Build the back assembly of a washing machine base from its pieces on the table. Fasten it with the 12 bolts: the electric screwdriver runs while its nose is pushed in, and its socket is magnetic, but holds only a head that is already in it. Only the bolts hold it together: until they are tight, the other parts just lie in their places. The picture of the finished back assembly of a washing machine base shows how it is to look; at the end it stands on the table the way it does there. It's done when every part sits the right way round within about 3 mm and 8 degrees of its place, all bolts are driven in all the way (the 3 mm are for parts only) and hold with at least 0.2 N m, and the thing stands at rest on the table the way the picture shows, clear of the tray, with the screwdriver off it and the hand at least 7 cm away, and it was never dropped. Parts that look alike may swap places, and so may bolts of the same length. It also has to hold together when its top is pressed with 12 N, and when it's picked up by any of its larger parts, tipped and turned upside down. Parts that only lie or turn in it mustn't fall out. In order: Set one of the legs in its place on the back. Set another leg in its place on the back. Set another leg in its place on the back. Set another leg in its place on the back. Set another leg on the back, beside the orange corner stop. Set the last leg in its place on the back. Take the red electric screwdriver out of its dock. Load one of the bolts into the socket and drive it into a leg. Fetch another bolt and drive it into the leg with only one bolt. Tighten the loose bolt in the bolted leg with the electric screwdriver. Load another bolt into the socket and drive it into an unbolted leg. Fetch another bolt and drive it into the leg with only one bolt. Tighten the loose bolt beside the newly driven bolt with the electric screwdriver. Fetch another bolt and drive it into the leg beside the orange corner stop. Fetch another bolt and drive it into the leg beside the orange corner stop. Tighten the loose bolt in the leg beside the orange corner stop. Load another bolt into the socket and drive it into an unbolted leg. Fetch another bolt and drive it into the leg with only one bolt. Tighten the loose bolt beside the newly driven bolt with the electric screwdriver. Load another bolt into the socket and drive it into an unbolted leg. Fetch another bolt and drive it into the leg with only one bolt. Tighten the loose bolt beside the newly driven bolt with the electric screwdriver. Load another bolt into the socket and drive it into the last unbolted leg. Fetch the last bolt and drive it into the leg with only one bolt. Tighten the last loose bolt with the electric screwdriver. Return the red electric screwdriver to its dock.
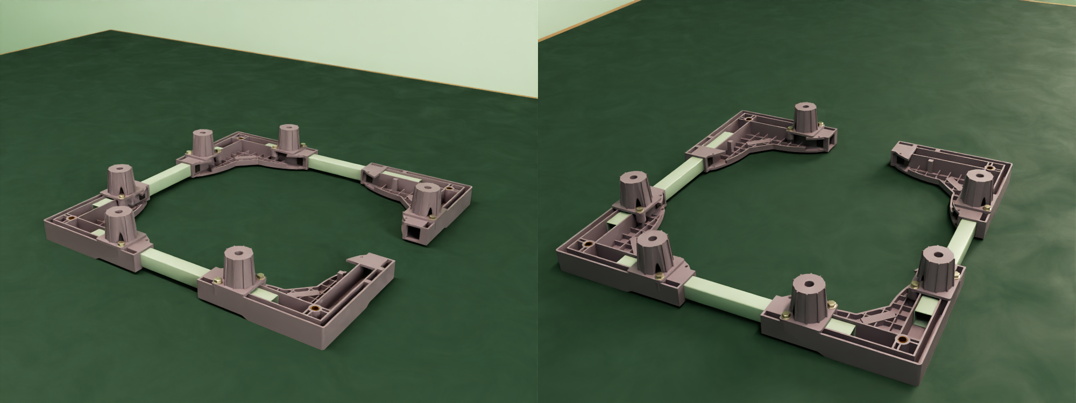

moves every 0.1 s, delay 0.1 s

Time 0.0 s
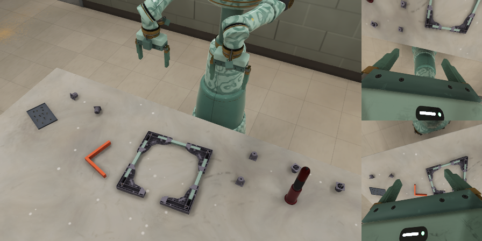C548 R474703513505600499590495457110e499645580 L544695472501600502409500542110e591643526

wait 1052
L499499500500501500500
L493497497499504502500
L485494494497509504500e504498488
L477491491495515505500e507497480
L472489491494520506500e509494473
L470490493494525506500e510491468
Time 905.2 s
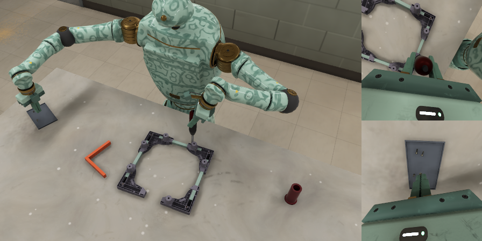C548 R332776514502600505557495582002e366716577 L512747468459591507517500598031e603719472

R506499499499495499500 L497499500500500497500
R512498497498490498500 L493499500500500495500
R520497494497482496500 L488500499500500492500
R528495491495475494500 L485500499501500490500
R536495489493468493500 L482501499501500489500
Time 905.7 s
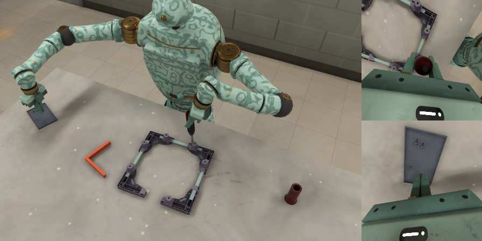C548 R340775511507600502535496594002e366716579 L508747468472596509517496598031e592718463

R540496488492464493500 L481503500500500488500
R542496487491463493500 L482504500500501486500
R541496486489463493500 L483505499500500486500
R542496486488463494500 L484506500500500487500
R543495487486463494500 L485504501500500489500
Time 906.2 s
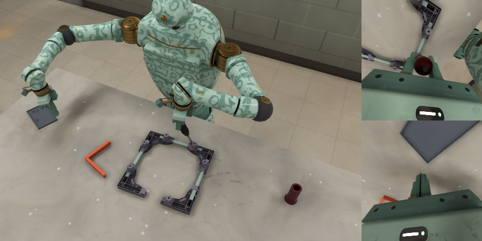C548 R361773504519598493470513595002e366716581 L499750467498599510515490598031e570711455

R543495487485463495500 L488501501500500491500
R542495488484464496500 L492496500500500494500
R543495488483465497500 L494488500500500498500
R543496488481465497500 L491481502501500503500
R543496487480465497500 L484475503502500508500
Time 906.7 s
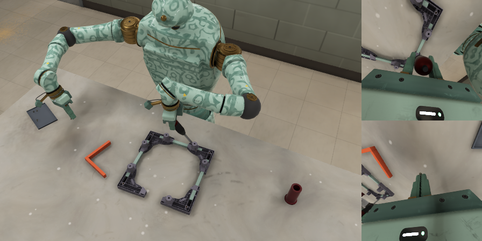C548 R383771497533593482422538550002e366719580 L494747467506599511515488598031e561706453

R542496487479466498500 L474472505503499514500
R542495487478468499500 L463472506504498521500
R543495488477468500500e500505494 L456473507505498526500e491522498
R543494488476469500500 L452473507505499529500
R543494488475469500500 L451473507505498530500
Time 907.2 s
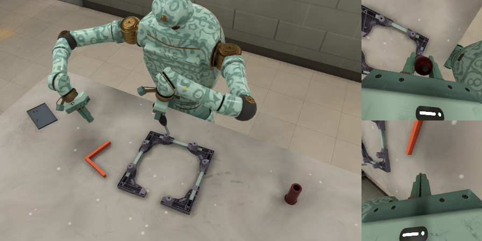C548 R405769490548583472413545481002e366722577 L474734470469593518517487598031e557712453

R541494488474471501500 L452472508505498530500
R541494488472472501500 L455475508505498528500
R541495488472473502500 L461482507504498523500
R540496488472474502500 L469491506503499518500
R536495490474478502500 L480500505501499511500e489525505
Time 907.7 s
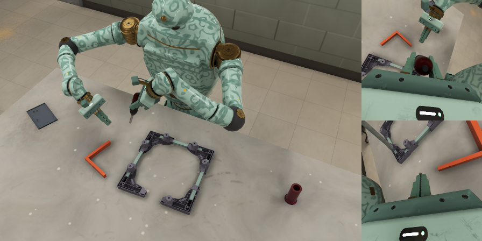C548 R426767484563568463437518425002e368729571 L452724473432570523520488597031e549726454

R529496493479483502500 L489506504500499506500
R519496496485488501500 L494507503
R512497497491492501500 L497505503
R505498499496497500500 L499502502
hold
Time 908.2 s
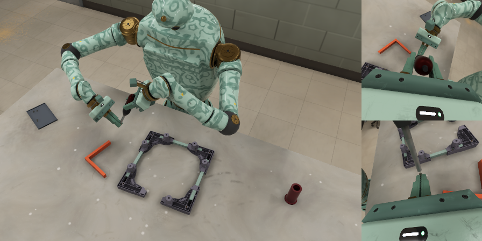C548 R436765481569560461453496412002e370732568 L448727475428566522520489597031e546732455

hold
hold
hold
hold
hold
hold
hold
hold
hold
hold
hold
hold
L501499501
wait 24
L500500500
L501501500
L501502501
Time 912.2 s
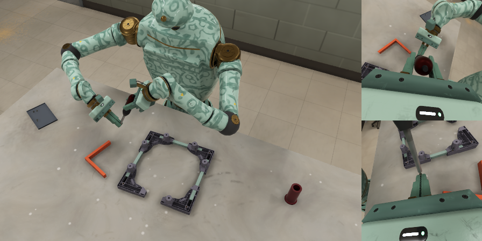C548 R436765481569560461453497412002e370732568 L448728475428566522520489597031e547733455

L502502501
hold
L501501501
L500501501
L500501501
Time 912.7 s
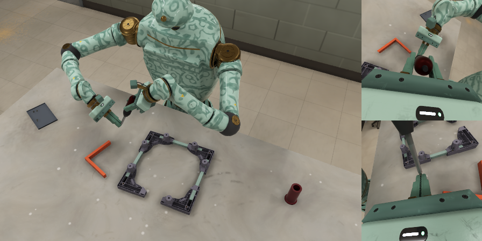C548 R436765481569560461453497412002e370732568 L448729475428566522520489597031e547734455

hold
hold
L501499502
hold
L500499501
L499499500501500500500
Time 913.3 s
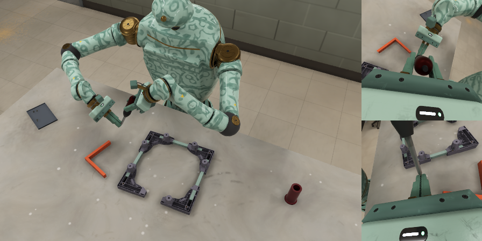C548 R436765481569560461453497412002e370732568 L448730475428566522520489597031e547734456

hold
L500500500
hold
L500501501
L499502501
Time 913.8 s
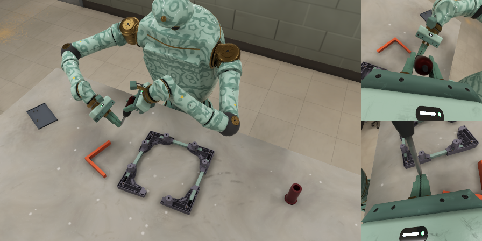C548 R436765481569560461453497412002e370732568 L448730475428566523520488597031e547734456

L499504502
L498505502
L498505502
hold
L500500501
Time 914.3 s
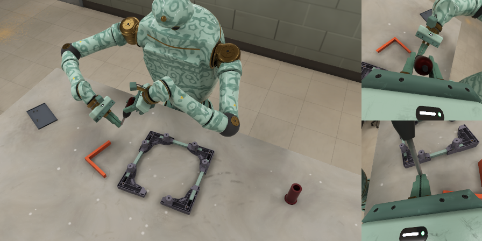C548 R436766482569561461453497412001e370732568 L448731475428566523520488597031e547735456

L501497501
L501496500
hold
hold
hold
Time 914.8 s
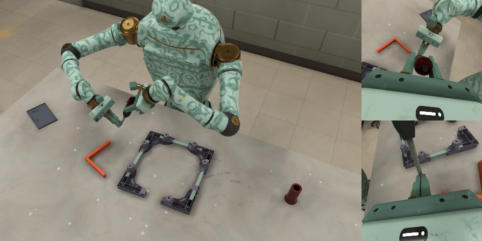C548 R436765481569560461453496412001e370732568 L448730475428566523520488597031e547734456

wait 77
R501499501500500500514 L500498501
hold
hold
R500500500
hold
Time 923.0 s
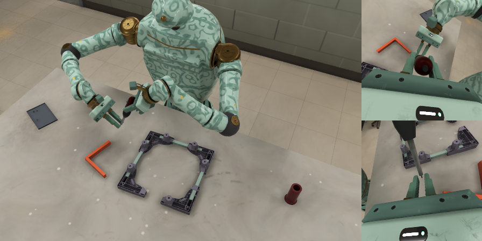C548 R436765482569560461453497412015e370732568 L448730475428566523520488597031e547734456

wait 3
R500499501
R498498502 L501498501
R495496503 L502496500
R490495505503503500500 L504494496500498499500
R483495507508506499500 L507493491501496497500
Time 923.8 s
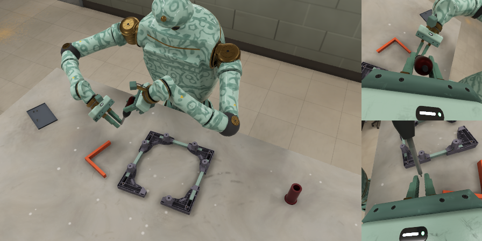C548 R434764482569560461453497412015e369731569 L448730475428566523520488597031e547733455

R476496508514511498500 L511494481503490493500
R470499508520517497500 L515496470505484490500
R467501509525522496500 L519499459507477486500
R465504510528525496500 L523502451507472483500
R464504510528527496500 L524503447507468483500
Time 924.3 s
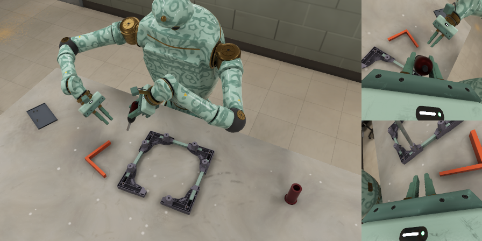C548 R420764486562570464431526433015e367726575 L455729460437577510490479597031e553721453

R465505509528529496500e497487507 L524504447506467484500
R465505509527530497500 L525504446504465485500
R465504509526530498500 L524503445502465486500
R465503509525531498500 L524502445500464488500
R464503509525532498503 L525502445499463490500
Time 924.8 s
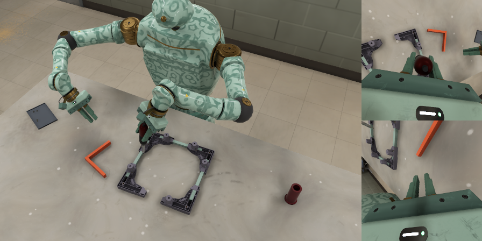C548 R401767491549582472414550496015e366721578 L468731432462592486431482570031e554707453

R464504509524533499500 L525502446497463492500
R464503509523533499492 L524502446495464493500
R464503510521534500500 L523504450493466494500
R464504510520534500500 L521506456493469495500
R465505510519535501500 L518510467493475496500
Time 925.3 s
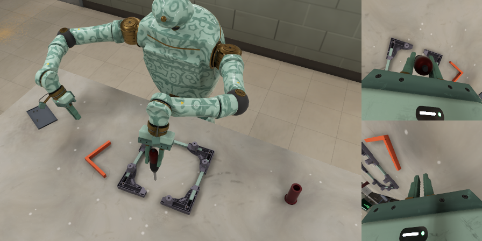C548 R382769495537591481434540564010e366718579 L480734405491593465401496514031e548701453

R464504509519535501500 L515513477495483497500
R464503509517536502500 L510516488497491499500
R466503510516537503500 L506516496498496500500
R466502510515537503500 L503512500
R465502509514538503500 L501507501
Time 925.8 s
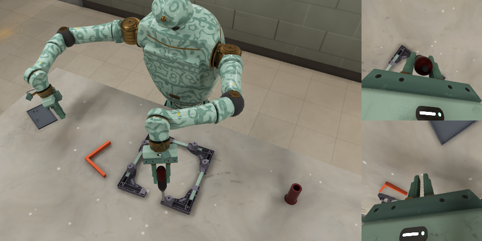C548 R363771500526596491490512599010e366717578 L486741396503591458400499491031e547704453

R465503509513538504500
R464504509512537505500e501495493 L500500502
R463503508510538506500
R463503508509539506500
R465504508508538506500
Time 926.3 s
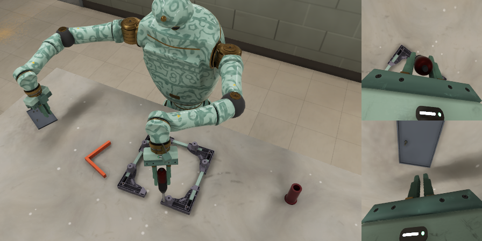C548 R344773504515599498556494583010e366715574 L486743396503591458400499492031e547705453

R468505508507536507500
R474508506505529506500
R480512505503523505500
R487515504502514503500
R494515503501507502500
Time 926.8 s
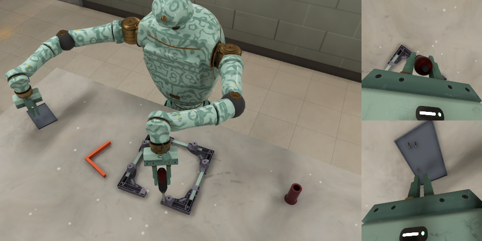C548 R330778508506600502591494541010e367717569 L486743396503591458400499492031e547705453

R498512501
R500508501
R501504501
hold
hold
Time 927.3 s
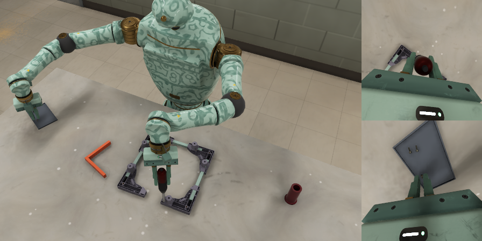C548 R329783508505600503592495538010e367719569 L486743396503591458400499492031e547705453

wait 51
L501499501
L502500501
L502501501
L502501501
L502501501
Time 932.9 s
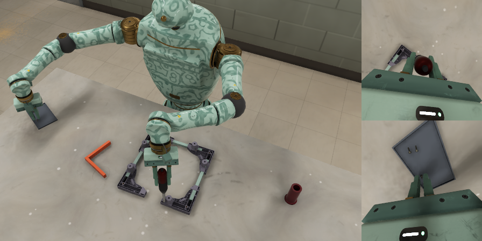C548 R329783508505600503592495538010e367719569 L486744396502591458400499492031e548705453

L502501501
L501501501
L501501501
hold
L501500502
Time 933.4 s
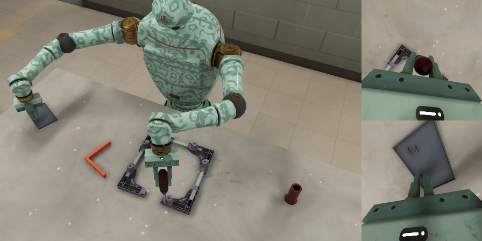C548 R329783508505600503592495538010e367719569 L487745396503591458400499492031e549706453

L501500502
L501501501
L500501501
hold
hold
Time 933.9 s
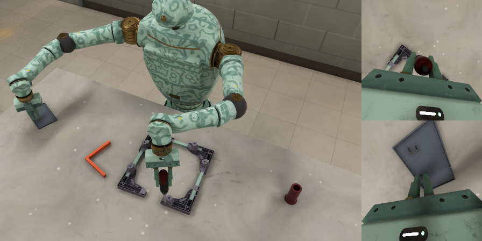C548 R329783508505600503592495538010e367719569 L487746396503590458400499492031e549706453

L500501501
L500499501
hold
hold
hold
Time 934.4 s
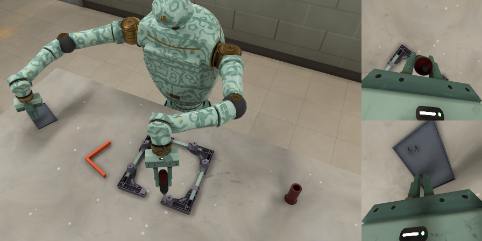C548 R329783508505600503592495538010e367719569 L487746396503591458400499492031e549706453

hold
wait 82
R500499501500501500505
R501499501500504500500 L501500501
R501499501500510500500 L500501501
R501500502500518500500 L501502500
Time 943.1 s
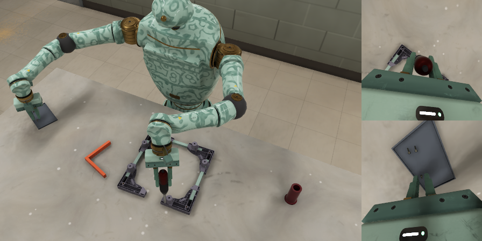C548 R329783508505600502595495532015e367719569 L487746396502591458400499492031e549706453

R500500502500524500500 L501503500
R500500503500527500500
R501499503500527500500
R501499502500521500500
R501499501500514500500
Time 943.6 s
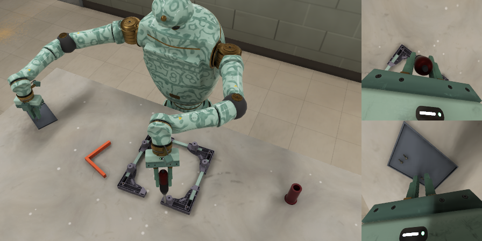C548 R329783510505600500599495489015e367720571 L487746396502591458400499492031e549707453

R500499500500507500500 L501503500
hold
hold
hold
hold
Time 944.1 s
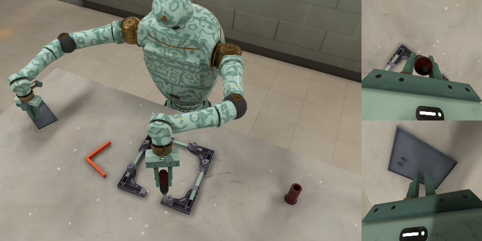C548 R329783510505600500598495482015e367720571 L487746396502591458400499492031e549707453

hold
L500500500
L500498500
hold
hold
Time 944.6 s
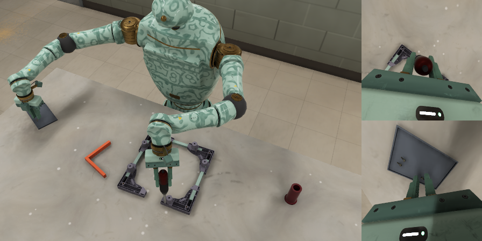C548 R329783509505600500598495483015e367720571 L487746396503591458400499492031e549706453

hold
hold
hold
hold
hold
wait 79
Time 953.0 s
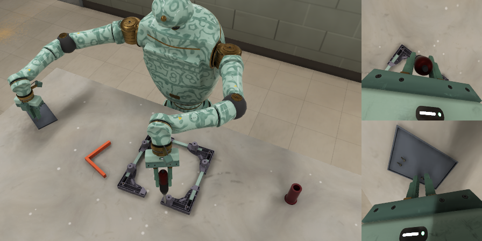C548 R329783510505600500598495483015e367720571 L487746396503591458400499492031e549707453

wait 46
R501500501
R501501501 L500500501
R501503500 L500502501
R500505500 L500503501
R500507500 L500504501
R500506500 L500503500501500500500
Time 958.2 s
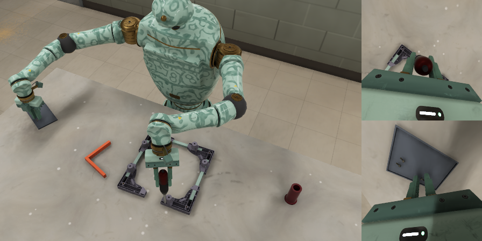C548 R329784510505600500598495483015e367721571 L487746396503590457400499492031e549707453

R500504500
R500502500
hold
hold
R500500501500500500491
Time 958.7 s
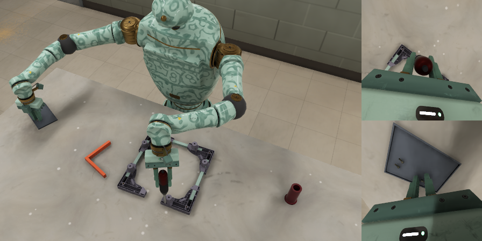C548 R329786510505600500598495483015e367722570 L486747396503591458400499492031e548707453

hold
R501500500
hold
hold
hold
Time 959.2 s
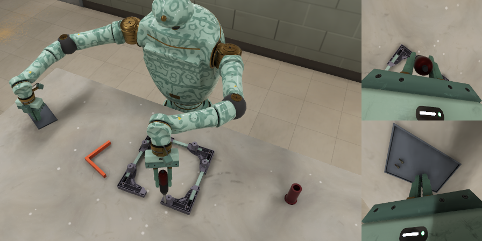C548 R330786510505600500598495483006e367722571 L486747396503591458400499492031e548707453

L501502500
hold
R500499500
R500498500 L500500501
R500497501 L500497500
R502495502
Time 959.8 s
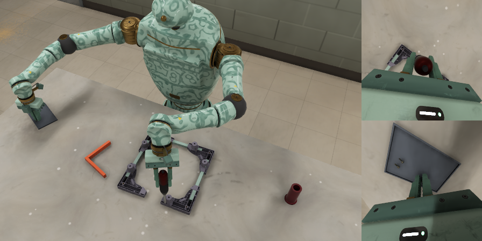C548 R329786510505600500598495483006e367722571 L487746396503591458400499492031e548707453

R505494504500501500500
R508496506
R508499508500501500500
R506503507500501500500
R504504504
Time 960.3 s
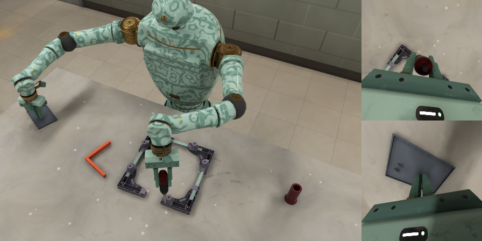C548 R332785512505600500598495481006e366721576 L487746396503591458400499492031e548707453

R502504501
R501503500500500500507
hold
R500500501
hold
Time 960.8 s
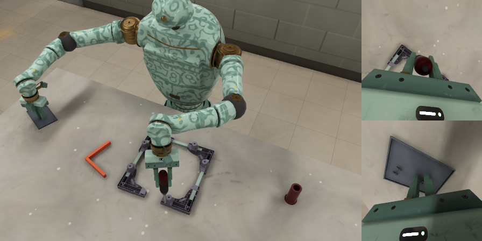C548 R333786512505600500598495481013e366722576 L487746396503591458400499492031e548707453

hold
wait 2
R500497501
R500494500
R500492496
R499491493500500500495
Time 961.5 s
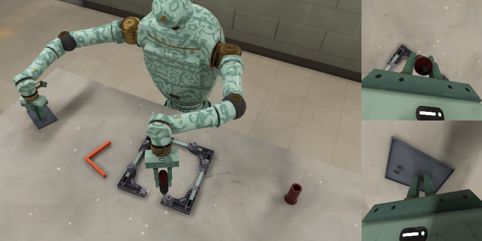C548 R333785512505600500598495481013e366721575 L487746396503591458400499492031e548707453

R498492490
R498495490
R500498493
hold
hold
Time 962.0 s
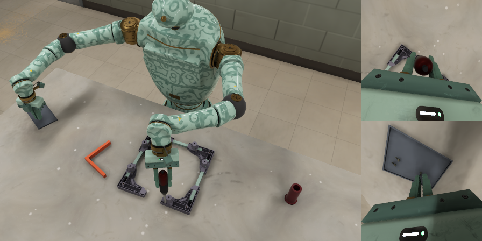C548 R332783508505600500598495481007e367721571 L487746396503591458400499492031e548707453

hold
hold
hold
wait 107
R500499501500501500500 L500498502499500499500
R499500500500503500500 L498499503498500498500
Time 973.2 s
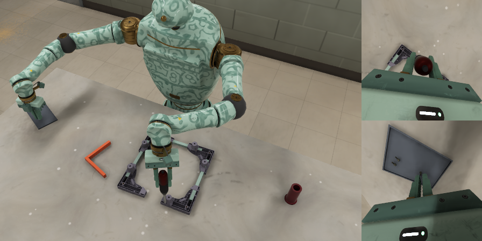C548 R332783508505600500598495481007e367721571 L487746396503591458400499492031e548707453

R499501500500506500500 L494499505497500495500
R499503500500511500500 L489499507496500491500
R499504500499514500500 L485500509494500488500
R499505500499513500500 L484501510494500487500
R499505501500510500500 L484502509494500486500
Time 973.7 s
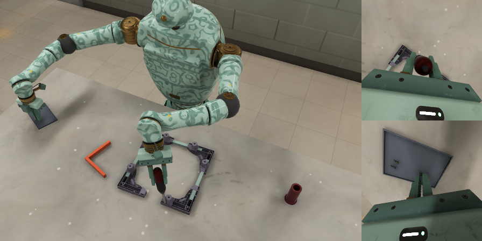C548 R331784508505600499593495464007e367722570 L481747399516586451401513491031e538705454

R499505500500506500500 L484503510494500486500
R499504500500503500500 L484504510494500486500
R500502500 L486504510494500487500
R501500500500500501493 L488503508495500489500
L491498506497500492500
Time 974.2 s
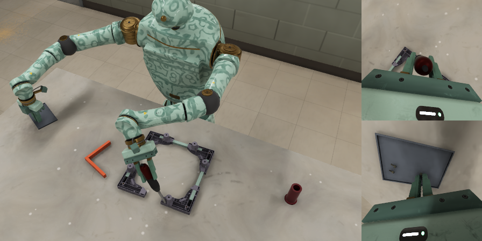C548 R331786508505600498590495457004e367723570 L473749403535572441407536488031e521706459

L495492504499500495500
L497485502499500498500
L498481501
L499481501
L499485501
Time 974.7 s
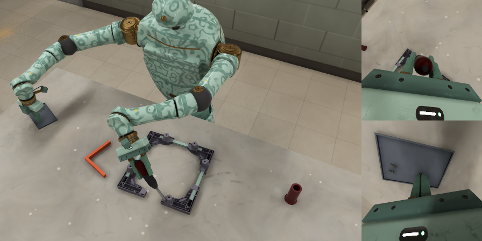C548 R331786507504600498590495457002e367723570 L471744404540569440410541487031e518704461

R501499501 L500491501
R501497501
R500492502
R500487502
R500482502
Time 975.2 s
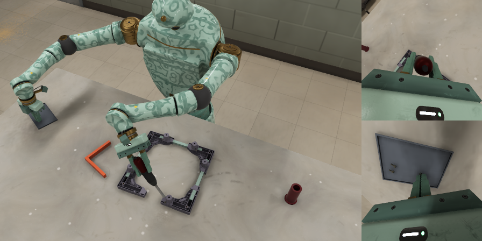C548 R331784508505600498590495457002e367722571 L471741404540569440410541487031e517703461

R500479501
R500482500
R501488500
hold
hold
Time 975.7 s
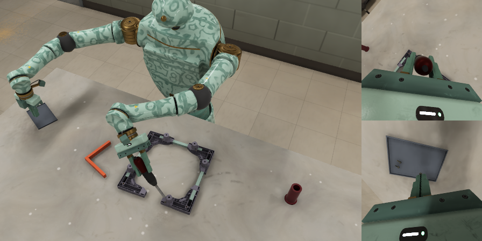C548 R331777508504600498590495457002e367719571 L471741404540569440410541487031e517703461

R500499500
hold
hold
R500499501
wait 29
R502498500500498500500 L500498502500501500500
